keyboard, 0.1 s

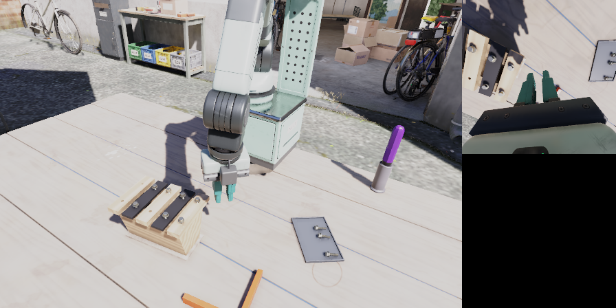R -7 438 521, -2 99 15, 97 -1 23, 18. Camera 596, 1 53 85, 100 -2 0

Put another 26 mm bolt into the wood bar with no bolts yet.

> d16 f7 s2 i3 e6
